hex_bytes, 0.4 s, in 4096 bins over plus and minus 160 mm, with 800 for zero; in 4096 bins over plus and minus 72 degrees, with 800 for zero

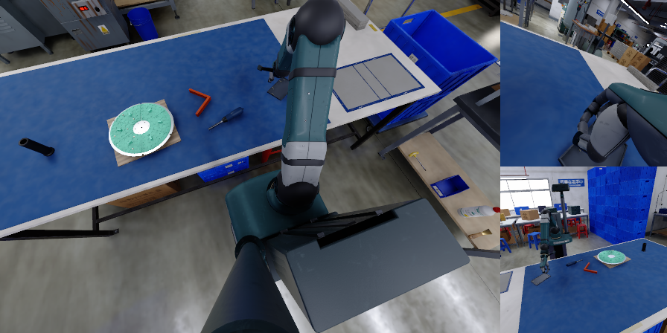R 106 654 751, -22 96 17, 31 -9 95, 0, tips 18 40 106, 19 53 107, 6 45 63. Base. Camera 716, 0 93 36, 100 0 0

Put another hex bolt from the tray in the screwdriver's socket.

BB652C8A08467E76D1FFF800800800800800800800800800800800800
